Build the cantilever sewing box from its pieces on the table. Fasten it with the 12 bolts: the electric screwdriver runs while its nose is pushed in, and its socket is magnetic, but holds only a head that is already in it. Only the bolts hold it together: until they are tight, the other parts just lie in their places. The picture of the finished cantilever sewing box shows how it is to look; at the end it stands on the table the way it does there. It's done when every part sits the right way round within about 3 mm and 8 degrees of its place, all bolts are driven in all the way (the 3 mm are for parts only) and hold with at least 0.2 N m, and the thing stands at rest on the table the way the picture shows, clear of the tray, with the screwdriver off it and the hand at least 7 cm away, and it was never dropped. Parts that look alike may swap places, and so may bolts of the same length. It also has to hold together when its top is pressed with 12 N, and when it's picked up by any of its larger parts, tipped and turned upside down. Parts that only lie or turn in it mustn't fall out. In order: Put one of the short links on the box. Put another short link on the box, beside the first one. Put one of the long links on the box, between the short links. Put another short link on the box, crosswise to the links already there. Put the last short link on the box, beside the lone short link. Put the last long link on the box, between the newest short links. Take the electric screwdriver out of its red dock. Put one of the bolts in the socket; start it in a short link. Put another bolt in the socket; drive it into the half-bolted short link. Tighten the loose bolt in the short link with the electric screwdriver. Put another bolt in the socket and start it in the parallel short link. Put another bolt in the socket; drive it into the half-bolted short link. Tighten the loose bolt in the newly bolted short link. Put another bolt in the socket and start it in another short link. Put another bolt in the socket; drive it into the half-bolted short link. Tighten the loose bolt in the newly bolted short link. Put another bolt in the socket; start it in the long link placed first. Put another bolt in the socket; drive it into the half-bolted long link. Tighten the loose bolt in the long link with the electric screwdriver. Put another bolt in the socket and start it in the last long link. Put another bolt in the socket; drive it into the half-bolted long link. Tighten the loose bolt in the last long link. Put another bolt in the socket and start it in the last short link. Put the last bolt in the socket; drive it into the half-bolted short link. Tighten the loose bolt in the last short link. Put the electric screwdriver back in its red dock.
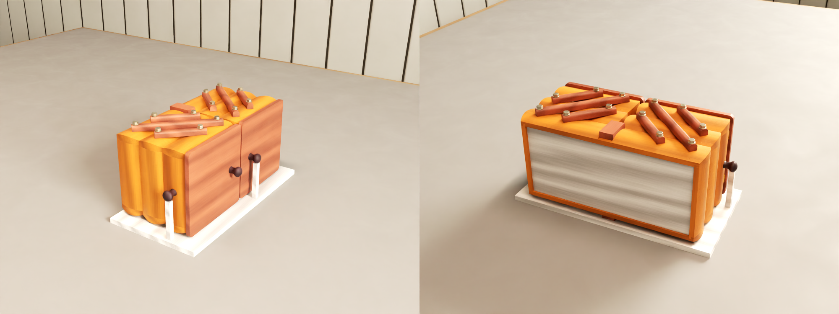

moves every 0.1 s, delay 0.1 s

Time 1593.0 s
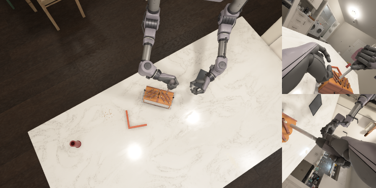C573 R551770330537526411591509541000t565596578i520533576m505529563r490528559l473539571e519752440 L580789345403521490491505599001t516465608i522442610m505456574r489460566l473462560e637752448

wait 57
R500499501500500500500 L502501501500500498500
R499496504499499499500 L505504504499501496500
R499491510496497496500 L511508509498503491500
R500485516493496494500 L519513515498505486500
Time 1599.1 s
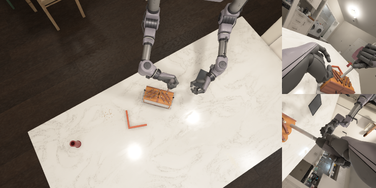C573 R551768332540523411590508542000t565596578i520533576m505529563r490528559l473539571e518752441 L582791346404527492493507600001t516465608i522442610m505456574r489460566l473462560e638752450

R501480520491494492500 L527517520497506481500
R501477523489493490500 L531521524496508477500
R500477524488493490500 L532523525496508476500
R501477524488493490500 L532522526496508476500
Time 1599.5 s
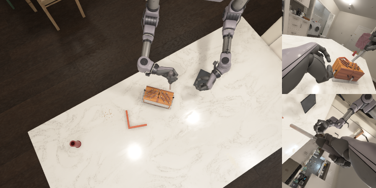C573 R552759340548506413587504548000t565596578i520533576m505529563r490528559l473539571e518752446 L593799354414551498505512599001t516465608i522442610m505456574r489460566l473462560e644750454

R502477524489493490500 L531522526496508476500
R503477523489493489500 L533522525496508475500
R503477523488493489500 L533524526496508475500
R503477523488493489500 L532526526496508476500
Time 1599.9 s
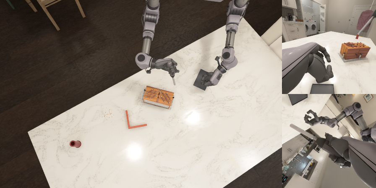C573 R553749351556485419582500557000t565596578i520533576m505529563r490528559l473539571e518753452 L607810366437577503520513597001t516465608i522442610m505456574r489460566l473462560e650747462

R502477522488493490500 L530525526496508476500
R501478522489493490500 L530524527496508476500
R501480520490493491500 L529522527496508476500
R501483515492495493500 L528523528496508475500
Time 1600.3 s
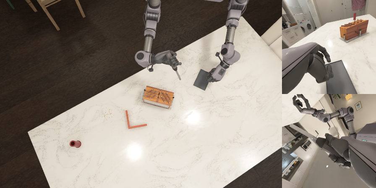C573 R554739361560463429576498565000t565596578i520533576m505529563r490528559l473539571e521753455 L622821377467594503536509593001t516465608i522442610m505456574r489460566l473462560e651744469

R501488508494497496500 L524523524497507478500
R501494504497498498500 L519524520498506482500
L514520513498504487500
L507514507498502493500
